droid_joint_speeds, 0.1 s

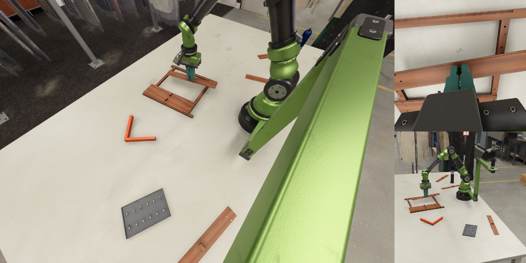R joints -2 26 -3 111 -12 51 62, 391 0 59, -1 0 -100, -97 -23 1, 7. Camera 19 448 528, 28 -38 -88, -80 -59 0

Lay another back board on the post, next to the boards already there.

[-0.47, 0.25, -0.01, -0.39, -0.01, 0.14, 0.69, 1.00]
